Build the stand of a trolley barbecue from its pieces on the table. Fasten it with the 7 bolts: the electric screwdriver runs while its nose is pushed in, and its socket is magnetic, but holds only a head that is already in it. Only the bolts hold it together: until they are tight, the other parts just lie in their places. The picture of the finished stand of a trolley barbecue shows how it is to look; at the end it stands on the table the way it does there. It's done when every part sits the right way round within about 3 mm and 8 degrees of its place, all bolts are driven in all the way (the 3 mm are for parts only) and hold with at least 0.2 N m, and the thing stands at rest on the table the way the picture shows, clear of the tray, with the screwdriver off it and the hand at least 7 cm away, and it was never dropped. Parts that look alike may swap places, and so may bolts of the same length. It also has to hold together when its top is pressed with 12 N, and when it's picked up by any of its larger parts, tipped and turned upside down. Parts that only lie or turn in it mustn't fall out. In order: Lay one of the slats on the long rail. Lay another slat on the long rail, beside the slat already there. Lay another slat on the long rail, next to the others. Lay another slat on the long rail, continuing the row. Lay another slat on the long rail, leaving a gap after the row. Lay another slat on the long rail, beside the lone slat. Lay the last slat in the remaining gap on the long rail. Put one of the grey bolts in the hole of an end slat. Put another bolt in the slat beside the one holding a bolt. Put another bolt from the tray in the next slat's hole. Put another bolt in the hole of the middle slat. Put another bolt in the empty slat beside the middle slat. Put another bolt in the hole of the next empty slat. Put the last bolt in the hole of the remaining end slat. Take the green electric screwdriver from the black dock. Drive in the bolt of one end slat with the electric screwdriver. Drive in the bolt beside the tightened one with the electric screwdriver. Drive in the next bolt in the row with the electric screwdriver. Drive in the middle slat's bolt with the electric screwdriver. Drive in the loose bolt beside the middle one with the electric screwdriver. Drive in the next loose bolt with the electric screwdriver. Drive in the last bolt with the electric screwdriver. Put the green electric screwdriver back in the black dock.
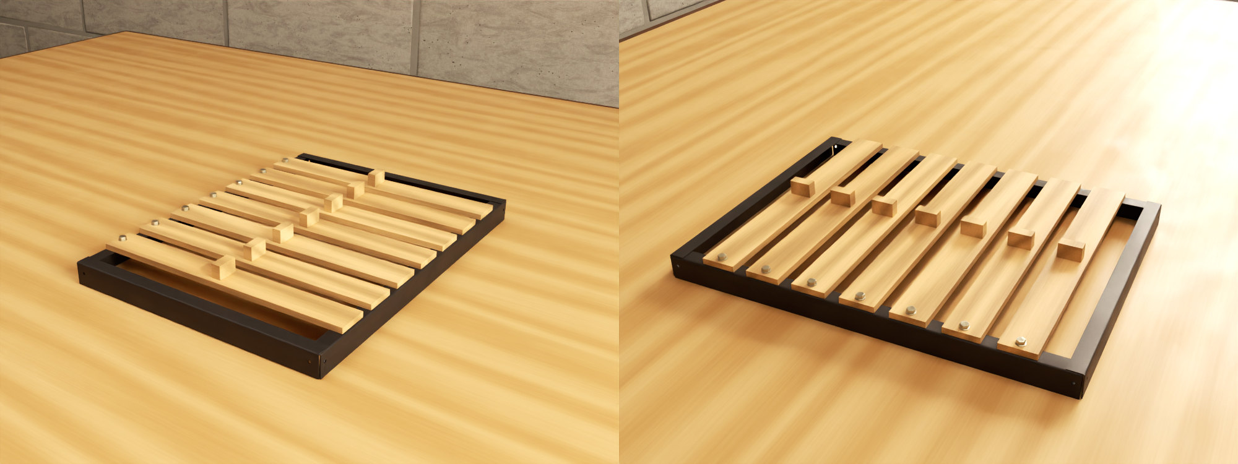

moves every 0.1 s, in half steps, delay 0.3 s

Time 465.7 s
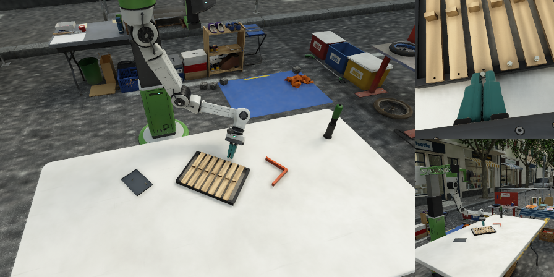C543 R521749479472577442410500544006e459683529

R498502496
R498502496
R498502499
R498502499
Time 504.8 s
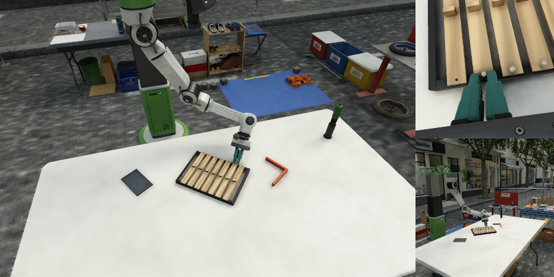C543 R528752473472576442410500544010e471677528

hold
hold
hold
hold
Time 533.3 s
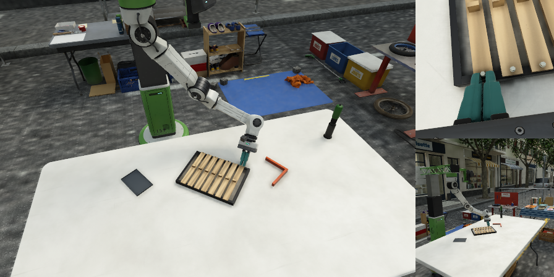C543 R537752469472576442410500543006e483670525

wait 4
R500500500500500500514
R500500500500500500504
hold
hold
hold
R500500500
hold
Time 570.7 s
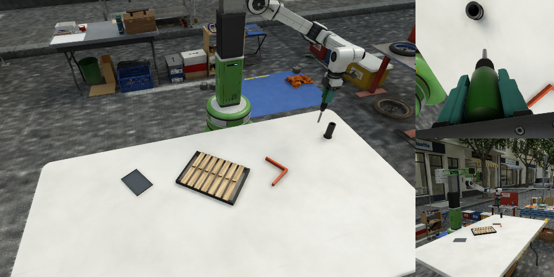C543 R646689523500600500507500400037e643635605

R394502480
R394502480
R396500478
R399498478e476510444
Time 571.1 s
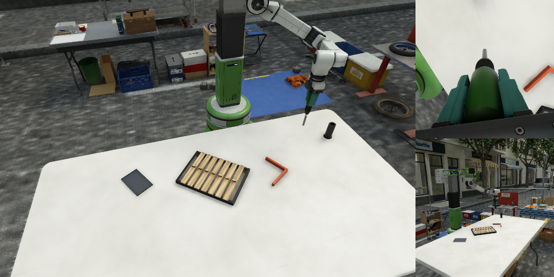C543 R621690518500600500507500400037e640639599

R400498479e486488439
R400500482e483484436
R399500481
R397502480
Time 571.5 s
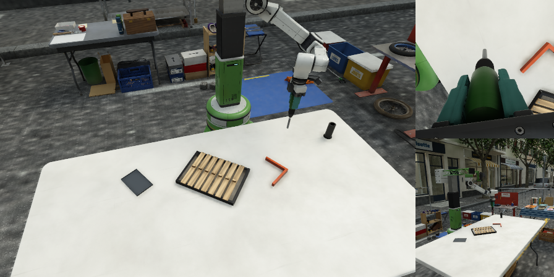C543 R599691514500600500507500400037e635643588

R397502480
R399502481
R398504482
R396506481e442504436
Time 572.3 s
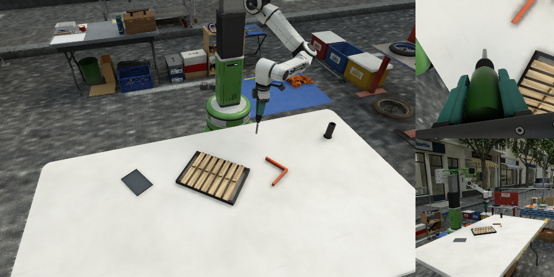C543 R555693506500600501507501400037e617645561

R399500481
R398500482e422490450
R399502481
R399502481
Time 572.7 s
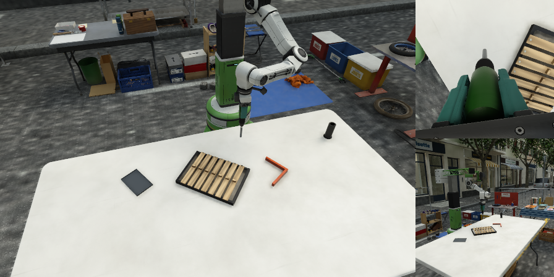C543 R534694501500600501507501400037e601645548

R399504481
R400504479
R402510481
R409520481e412482481
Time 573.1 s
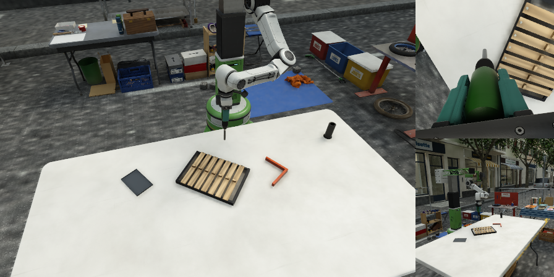C543 R515695498500600501507501400037e583643539

R423534483
R445540485
R471540491
R491530495
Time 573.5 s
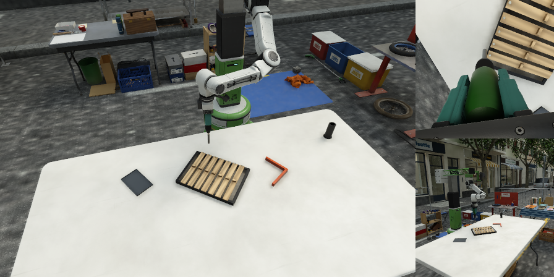C543 R491698493500600501507501400037e563640533

R501522498
R503514500
hold
hold
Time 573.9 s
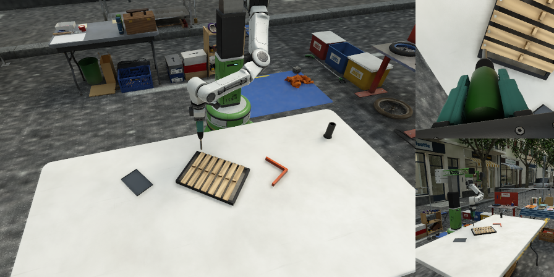C543 R483707491500600500507500400037e554640534

hold
hold
hold
hold
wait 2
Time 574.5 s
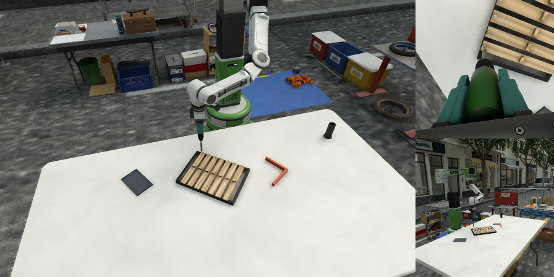C543 R483709491500600500507500400037e554641534

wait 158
R500498500
R503500500
R506504502
R507504501
R506504499
R504504501
R503504503
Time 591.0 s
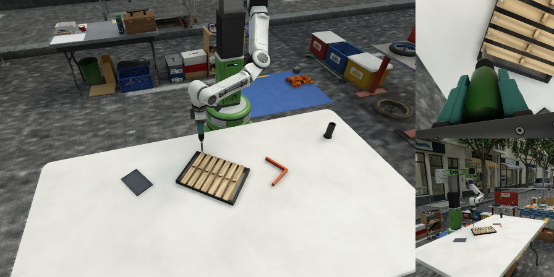C543 R484710491500600500507500400037e554642535

R500502500
R501500498
R500500500
R500502500
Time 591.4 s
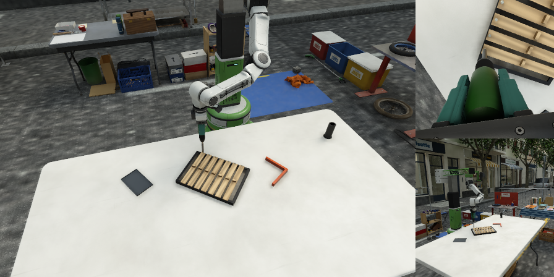C543 R485711491500600500507500400037e555642535

hold
R500500500
R500500503
R500500503
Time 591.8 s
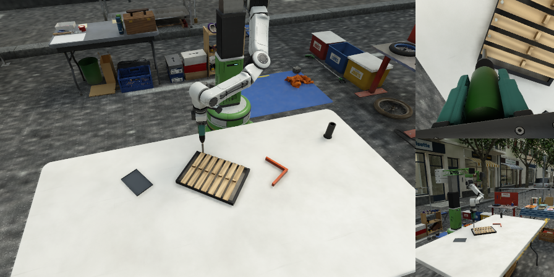C543 R485712491500600500507500400037e555643535

R500502503
R500504503
R500508503
R502510501
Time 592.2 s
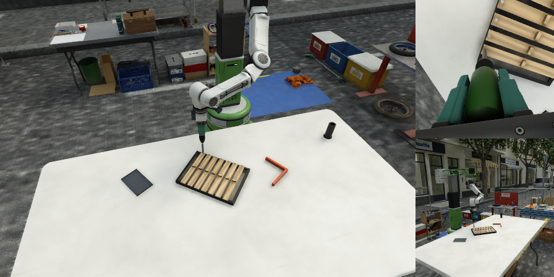C543 R485712492500600500507500400037e555643535

R502512501
R502512501
R502512501
R500510500
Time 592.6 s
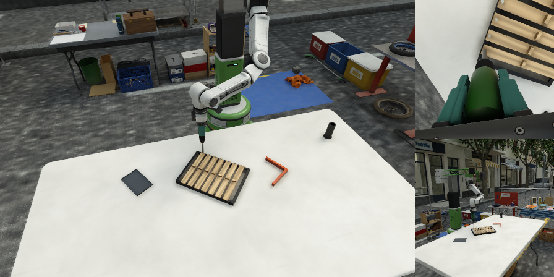C543 R485713491500600500507500400037e555643536

hold
hold
hold
hold
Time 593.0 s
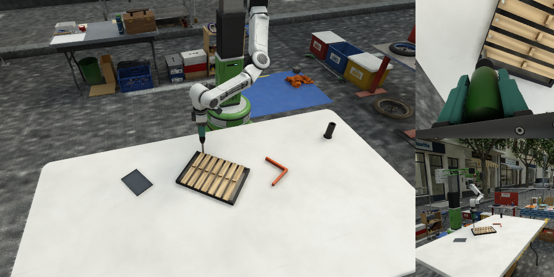C543 R485714491500600501507501400037e554643536

hold
hold
R502508501
hold
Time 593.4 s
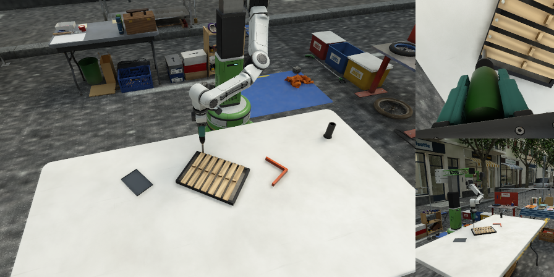C543 R485714491500600500507500400037e554643536

R502510501
hold
hold
hold
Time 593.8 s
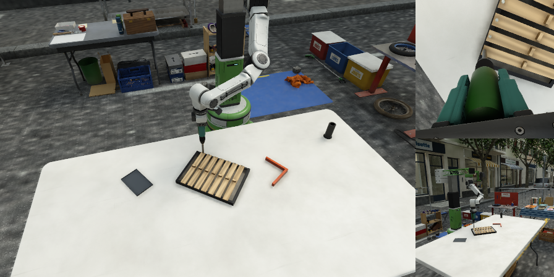C543 R485714491500600500507500400037e554643536

R499508502
hold
hold
hold
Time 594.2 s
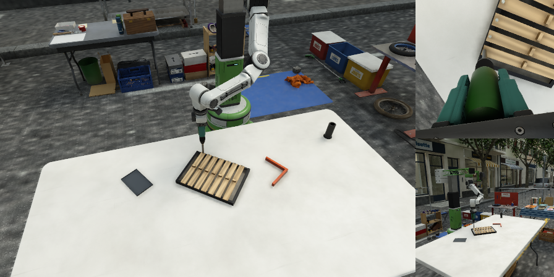C543 R485714491500600500507500400037e554643536

R502508501
hold
hold
hold
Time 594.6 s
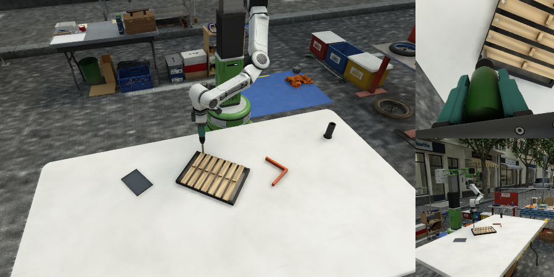C543 R485714492500600500507500400037e554643536

R500510500
hold
hold
hold
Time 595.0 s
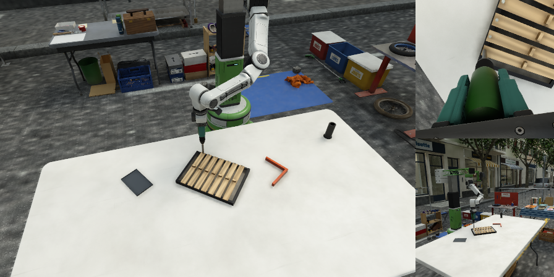C543 R485714492500600500507500400037e554643536

hold
hold
hold
R502508501
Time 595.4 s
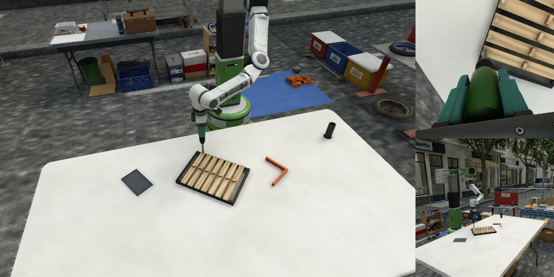C543 R485715491500600500507500400037e554643536

hold
R500510500
hold
hold
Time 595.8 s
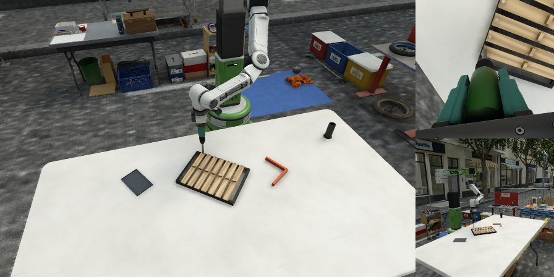C543 R485715491500600500507500400037e554643536

R502508501
hold
hold
hold
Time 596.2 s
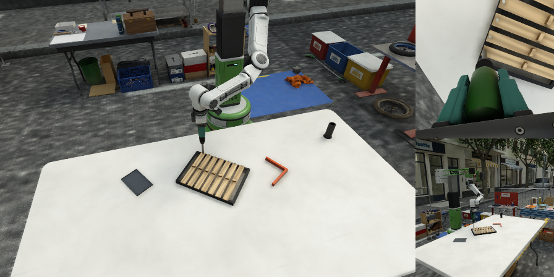C543 R485715491500600501508501400037e553643536

hold
hold
hold
hold
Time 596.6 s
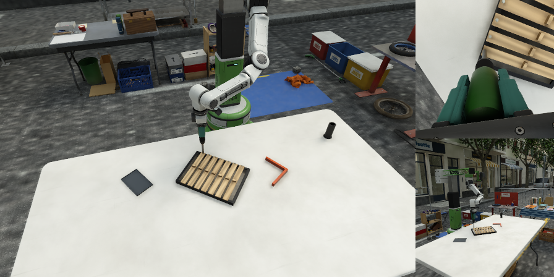C543 R485715491500600500507500400037e554644536

hold
hold
hold
hold
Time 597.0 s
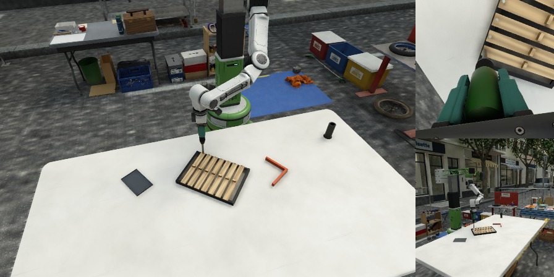C543 R485715491500600500507500400037e554644536

hold
hold
hold
hold
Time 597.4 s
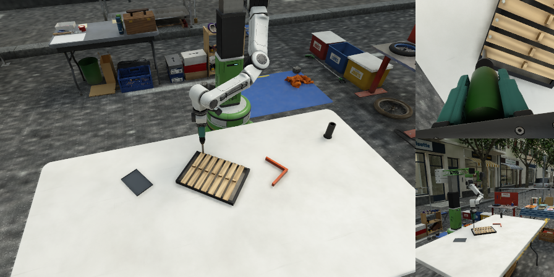C543 R485715491500600500507500400037e554644536

hold
hold
hold
hold
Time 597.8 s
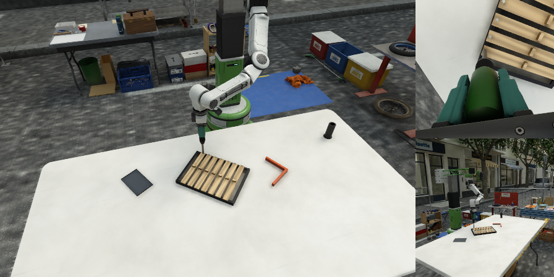C543 R485715491500600500507500400037e554644536

hold
hold
hold
hold
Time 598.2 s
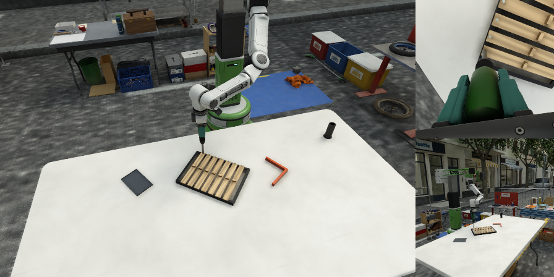C543 R485715491500600500507500400037e554644536

hold
hold
hold
hold
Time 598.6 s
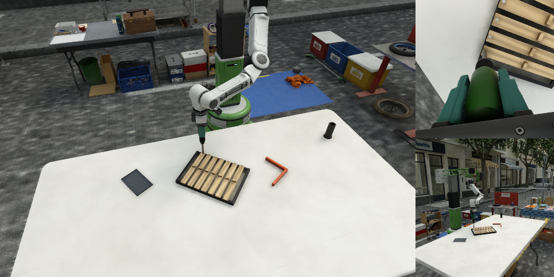C543 R485715491500600500507500400037e554644536

hold
hold
hold
hold
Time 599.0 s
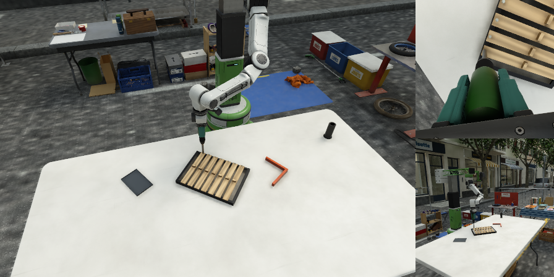C543 R485715491500600500507500400037e554644536

hold
hold
hold
hold
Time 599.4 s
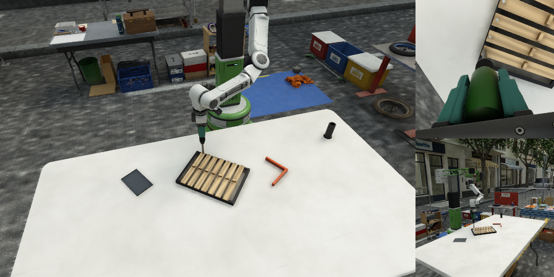C543 R485715491500600500507500400037e554644536

hold
hold
hold
hold
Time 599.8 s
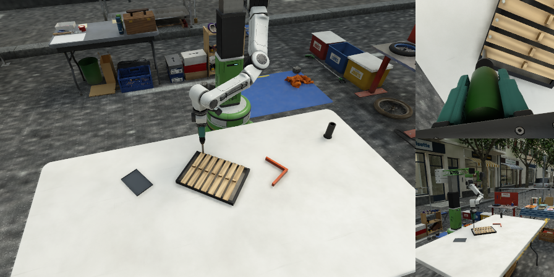C543 R485715491500600500507500400037e554644536

hold
hold
hold
hold
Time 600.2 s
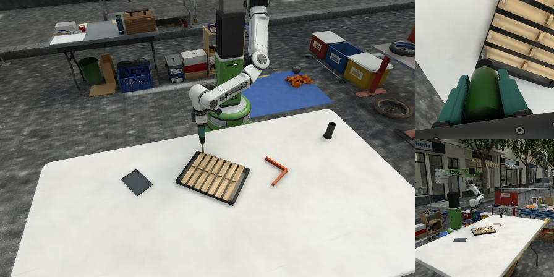C543 R485715491500600500507500400037e554644536

hold
hold
hold
hold
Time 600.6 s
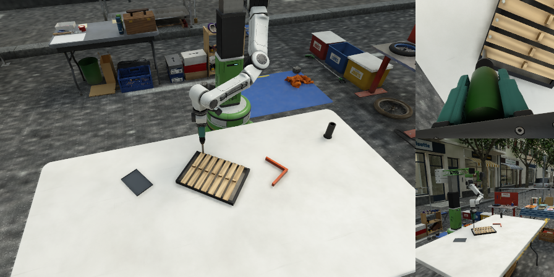C543 R485715491500600500507500400037e554644536

hold
hold
R507504501499500504500
R514498502500500510500
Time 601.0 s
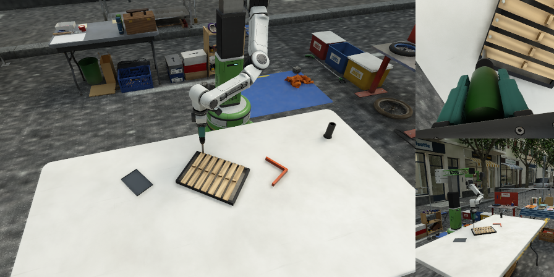C543 R485715491500600500507500400037e554644536

R526500503497500519500
R535502505498500524500
R542506506499500530500
R545508506497500532500
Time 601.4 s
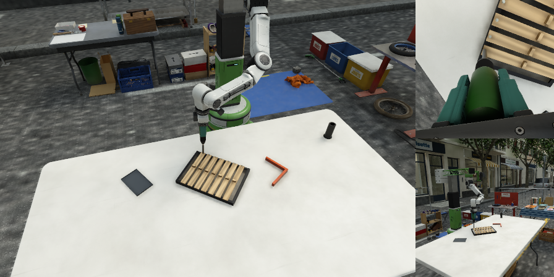C543 R486714492496600500507501400037e557645537

R546512504499500533500
R544514503499500533500
R540514502499500530500
R532512503497500526500
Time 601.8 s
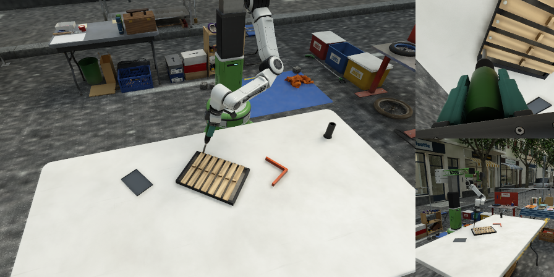C543 R496715493472596497507500400037e574654545

R522506502499500517500
R513498500500500510500
R501486498500500500500
R493474496500500490500
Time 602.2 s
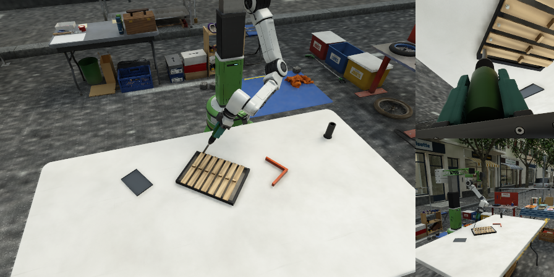C543 R503718493452587496507500400037e584664558

R484466494502500478500
R481464492503500471500
R476466488503500466500
R472470487502500463500
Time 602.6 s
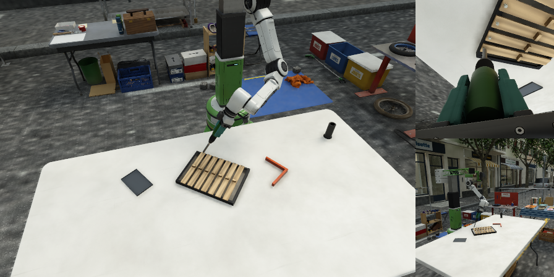C543 R503715492454589497507500400037e585664558

R469476487503500466500
R470484486501500467500
R476492488502500473500
R481498492501500477500
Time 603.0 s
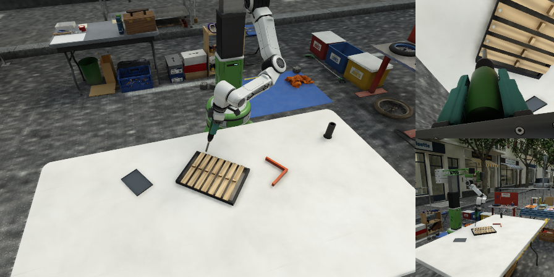C543 R499709490475597499507500400037e577653544

R488500495502500486500
R491502498501500493500
R496502499500500497500
R498502499
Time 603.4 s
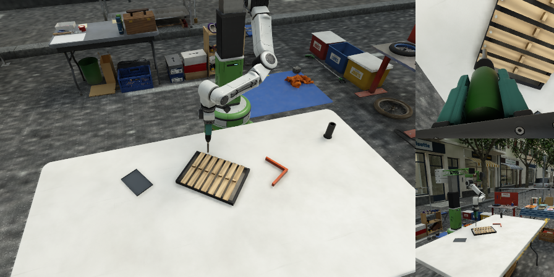C543 R493708488498600500507500400037e563644536

hold
hold
hold
hold
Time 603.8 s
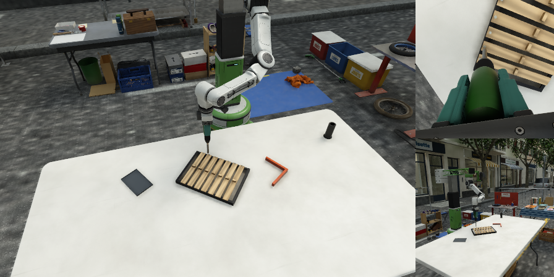C543 R492709487500600500507500400037e560642535

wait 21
R502500501
R506504502
R507506501
R507504501
R504504501
R502504501
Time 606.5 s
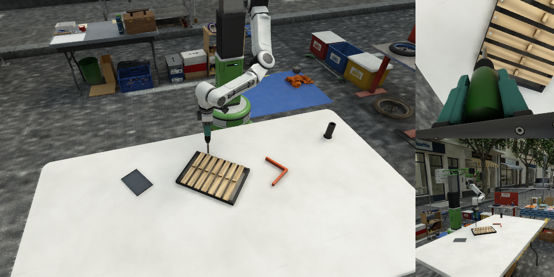C543 R493710488500600500507500400037e560643535

R500502500
R500500500
R500500500
R500502500
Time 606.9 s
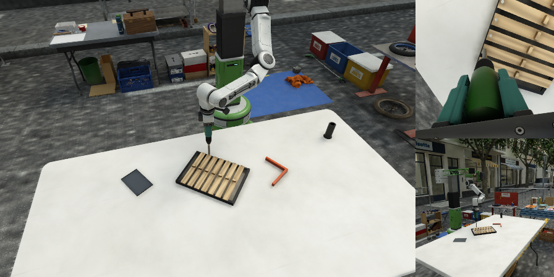C543 R494711487500600500507500400037e561644536

hold
R500500500
hold
R500502500
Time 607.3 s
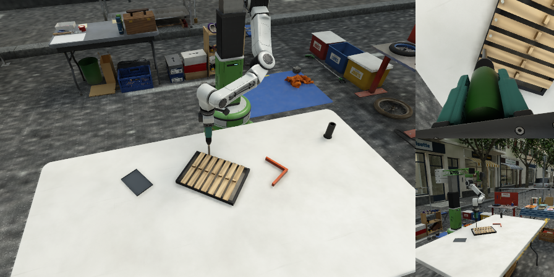C543 R494712487500600500507500400037e560644536

R500504500
R500506500
R500508500
R500510500
R500512500
